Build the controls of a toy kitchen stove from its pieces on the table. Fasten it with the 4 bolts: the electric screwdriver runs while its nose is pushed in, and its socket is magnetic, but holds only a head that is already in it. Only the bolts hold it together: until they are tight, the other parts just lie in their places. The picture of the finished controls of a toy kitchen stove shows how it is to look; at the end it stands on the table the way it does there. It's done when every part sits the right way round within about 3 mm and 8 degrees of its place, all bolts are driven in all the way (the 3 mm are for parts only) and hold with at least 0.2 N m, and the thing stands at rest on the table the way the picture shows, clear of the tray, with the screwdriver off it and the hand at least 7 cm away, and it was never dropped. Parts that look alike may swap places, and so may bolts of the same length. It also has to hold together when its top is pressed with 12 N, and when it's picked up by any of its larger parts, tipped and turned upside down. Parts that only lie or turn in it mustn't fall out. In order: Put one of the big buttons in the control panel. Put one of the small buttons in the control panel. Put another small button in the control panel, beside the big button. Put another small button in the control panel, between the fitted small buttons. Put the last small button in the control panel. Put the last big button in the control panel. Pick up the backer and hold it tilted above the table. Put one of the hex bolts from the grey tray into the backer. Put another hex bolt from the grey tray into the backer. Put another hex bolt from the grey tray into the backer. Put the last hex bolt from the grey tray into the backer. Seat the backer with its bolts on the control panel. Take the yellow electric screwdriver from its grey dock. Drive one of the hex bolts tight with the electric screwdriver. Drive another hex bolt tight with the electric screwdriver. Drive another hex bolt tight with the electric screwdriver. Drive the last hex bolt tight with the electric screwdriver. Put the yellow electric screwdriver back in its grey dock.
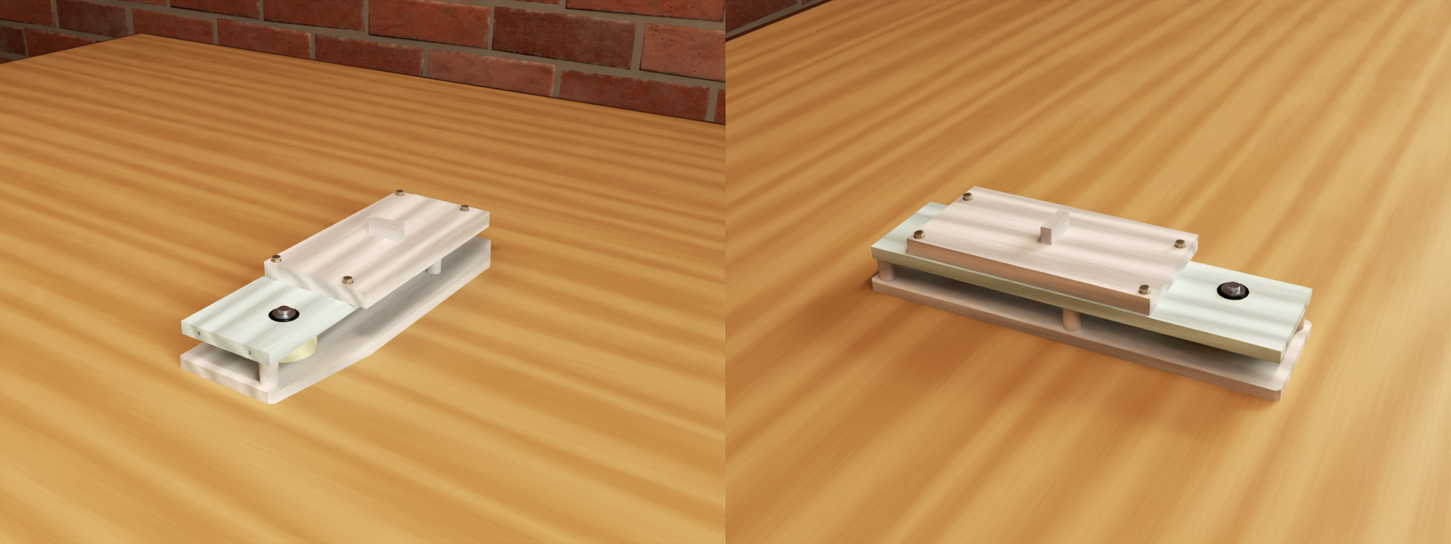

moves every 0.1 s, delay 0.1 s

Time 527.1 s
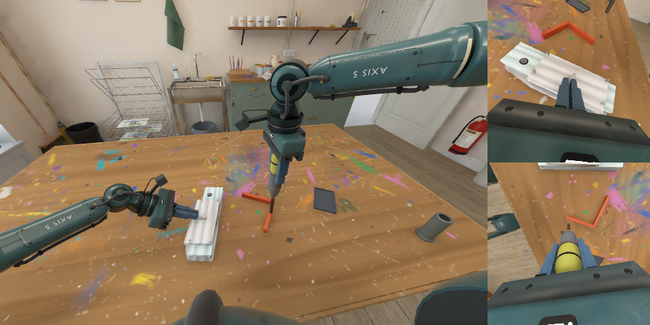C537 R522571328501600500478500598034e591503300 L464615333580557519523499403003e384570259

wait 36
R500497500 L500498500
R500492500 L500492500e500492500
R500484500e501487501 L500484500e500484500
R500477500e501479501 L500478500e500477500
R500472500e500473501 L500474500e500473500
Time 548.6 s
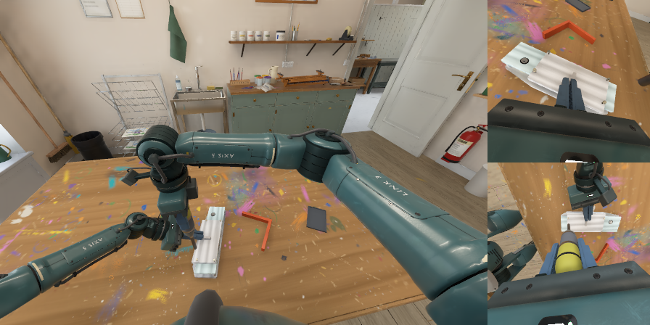C537 R463596313501600501479499598034e538548316 L464646333580558519523500403003e393584259

R494522501
R500524501
R501522500
R501517500
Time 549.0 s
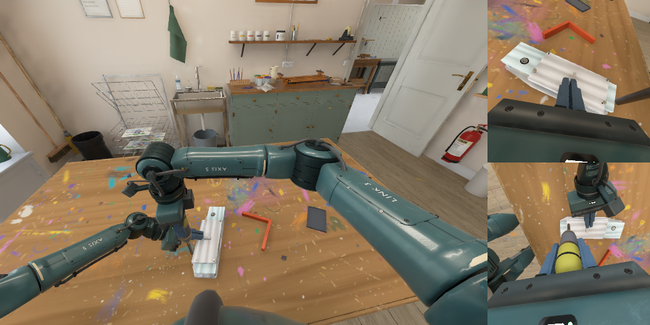C537 R462605313500600501479499598034e537552316 L464646333580558519523500403003e393584259

R501513500
R501509500
R501506500
R500502500
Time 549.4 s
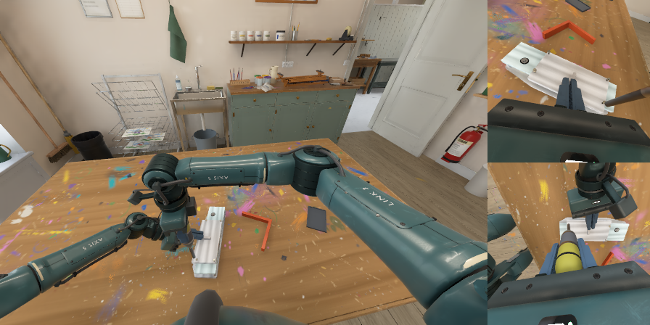C537 R462610313500600501479499598034e537555315 L464646333580558519523500403003e393584259

hold
hold
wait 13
L500501499
L500502499
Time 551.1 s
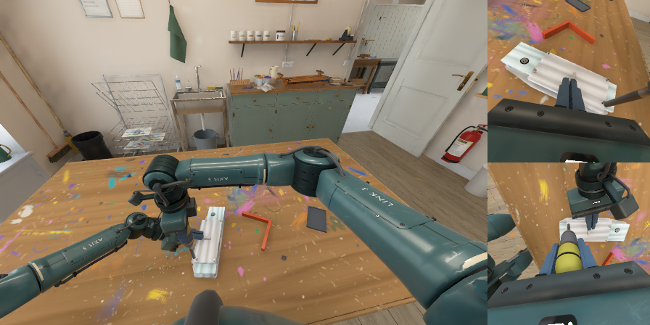C537 R462611313500600501479499598034e537555315 L464646333580558519523500403003e393584259

L499503499
L499503499
L500503499
L500502499
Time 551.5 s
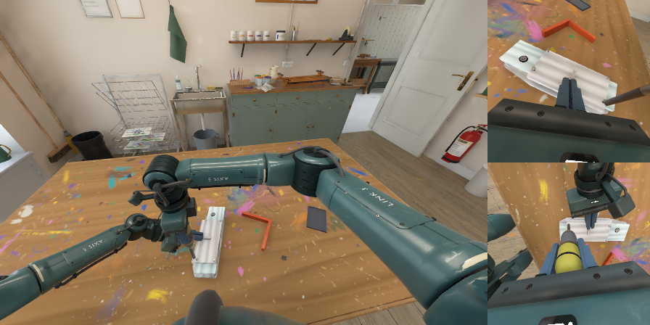C537 R462611313500600501479499598034e537555315 L464647332580558519523500403003e394585259

L500503500
L500505500
L500507500
L499508499
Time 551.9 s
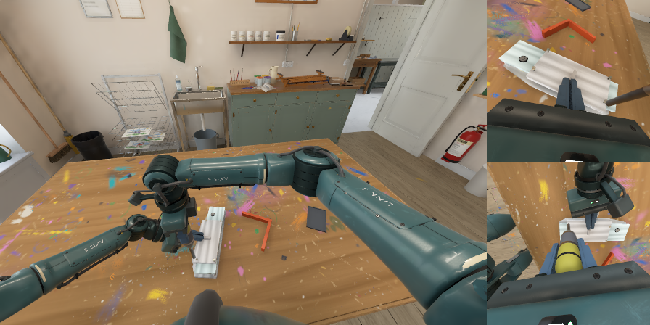C537 R462611314500600501479499598034e537555315 L464648333580557519523500403003e394586259

L499509498
hold
hold
hold
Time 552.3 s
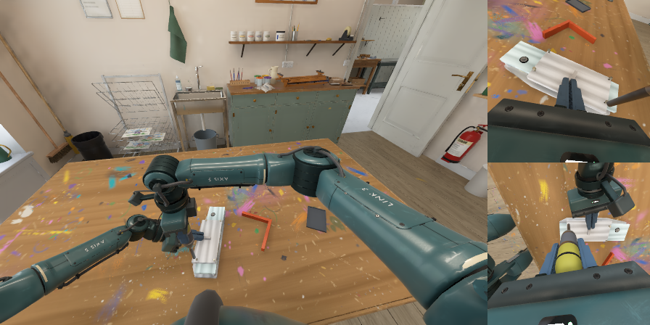C537 R462611314500600501479499598034e537556316 L464648333580556520523501403003e394586259

hold
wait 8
R501500501
R503504500
R505507500
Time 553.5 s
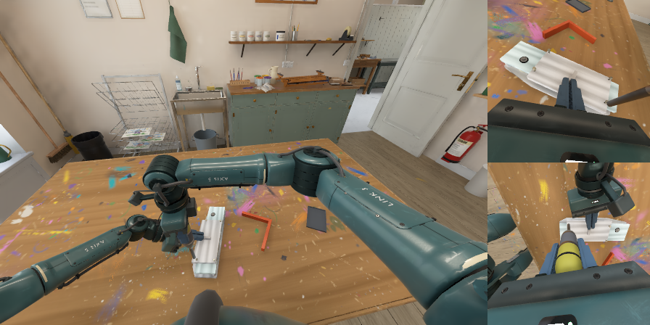C537 R462611314500600501479499598034e538556316 L464648333581556520523501403003e394586259

R503508500
R500507501
R499507501
R499505500
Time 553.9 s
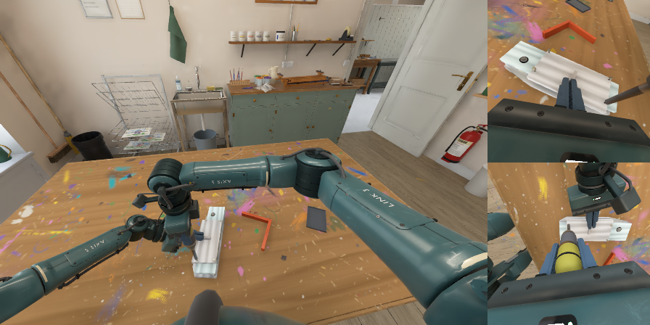C537 R463613314500600501479499598034e538557316 L464648333580556520523501403003e394586260

R499503498
R499504497
R499504496
hold
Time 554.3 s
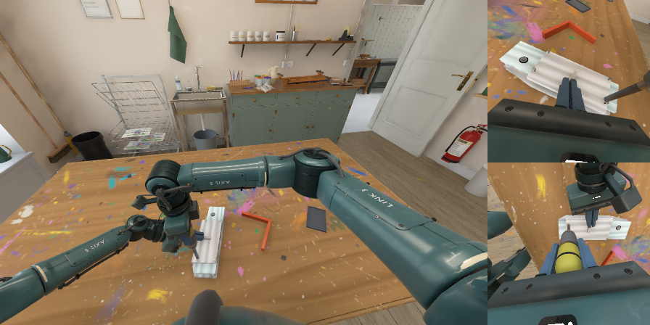C537 R463613313501600502479499598034e538557316 L464648333580556520523501403003e394586260

R501503501499500501500
R501503501
R500504502
hold
